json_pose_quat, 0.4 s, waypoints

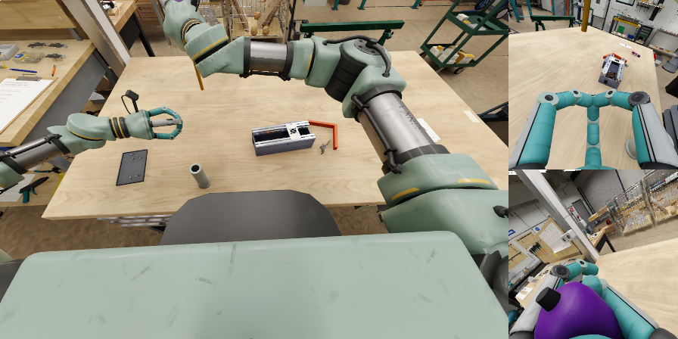R 653 180 395, 87 50 -3, 20 -39 -90, 10, tips 0 0 137, -14 -8 56, 18 -12 84. L 513 216 165, 39 -88 -28, -59 -48 65, 0, tips 0 8 132, 7 -4 132, -6 -4 132. Base. Camera 92 0 575, 49 -3 -87, -5 -100 0
{"right": {"position": [0.653, 0.180, 0.395], "rotation": [0.508, -0.685, 0.211, -0.477], "gripper": 0.010, "thumb": [0.000, 0.000, 0.137], "index": [-0.014, -0.008, 0.056], "middle": [0.018, -0.012, 0.084]}, "left": {"position": [0.513, 0.216, 0.165], "rotation": [0.487, 0.785, -0.159, 0.348], "gripper": 0.000, "thumb": [0.000, 0.008, 0.132], "index": [0.007, -0.004, 0.132], "middle": [-0.006, -0.004, 0.132]}, "base": [0.000, 0.000, 0.000]}

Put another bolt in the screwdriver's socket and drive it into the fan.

{"right": {"rotation": [0.507, -0.687, 0.212, -0.475], "gripper": 0.000, "thumb": [0.000, 0.002, 0.135], "index": [0.014, 0.013, 0.020], "middle": [-0.021, 0.000, 0.022]}, "left": {"position": [0.538, 0.133, 0.192], "rotation": [0.517, 0.661, -0.235, 0.489], "thumb": [0.000, 0.005, 0.131], "index": [0.003, -0.001, 0.129], "middle": [-0.002, -0.002, 0.129]}}
